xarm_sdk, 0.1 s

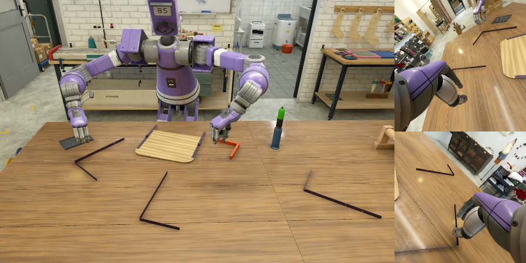R 537 -276 891, 0 2 -100, 84 55 2, 30, tips 15 25 125, 21 69 125, 4 70 126, -12 70 121. L 579 330 977, 0 0 -100, -51 86 0, 10, tips 15 -29 124, 16 -64 126, 7 -43 74, -10 -41 66. Base. Camera 1496 387 1547, -85 -14 -50, -17 99 2
right.set_servo_cartesian([536.9, -276.0, 891.3, 179.1, -1.0, 123.2])
right.set_gripper_position(262)
right.move_thumb(14.7, 24.8, 124.7)
right.move_index(21.1, 69.1, 125.3)
right.move_middle(4.4, 69.6, 125.5)
right.move_ring(-12.0, 70.5, 121.2)
left.set_servo_cartesian([579.3, 330.2, 976.5, 179.8, 0.0, -149.6])
left.set_gripper_position(88)
left.move_thumb(15.1, -28.7, 124.2)
left.move_index(15.5, -64.0, 125.8)
left.move_middle(6.6, -43.3, 74.0)
left.move_ring(-10.1, -40.7, 66.1)
base.move(0.0, 0.0, 0.0)

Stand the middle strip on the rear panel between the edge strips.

right.set_servo_cartesian([549.2, -272.4, 889.3, 179.0, -1.2, 113.4])
right.set_gripper_position(267)
right.move_thumb(14.8, 24.3, 124.8)
right.move_index(21.1, 69.3, 125.3)
right.move_middle(4.4, 69.8, 125.6)
right.move_ring(-12.0, 71.2, 121.2)
left.set_servo_cartesian([579.3, 330.2, 976.6, 179.9, 0.0, -149.6])
left.set_gripper_position(90)
left.move_thumb(15.3, -28.9, 124.3)
left.move_index(15.4, -64.4, 125.9)
left.move_middle(6.3, -43.3, 74.0)
left.move_ring(-10.0, -40.7, 66.2)
base.move(-0.1, 0.1, 0.0)
